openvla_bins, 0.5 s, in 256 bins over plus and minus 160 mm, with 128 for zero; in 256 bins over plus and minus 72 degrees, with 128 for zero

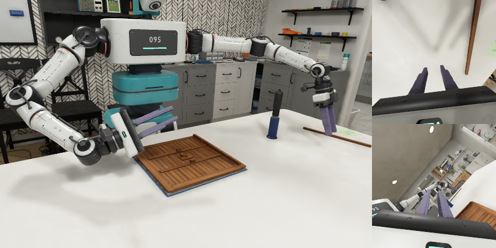R -45 -29 770, 87 -41 28, 43 90 -4, 23. L 609 30 1068, 22 97 9, 74 -23 63, 42. Base. Camera 457, 3 -94 -35

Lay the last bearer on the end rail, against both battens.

128 128 128 128 128 128 45 163 111 206 121 126 122 83 128 128 128
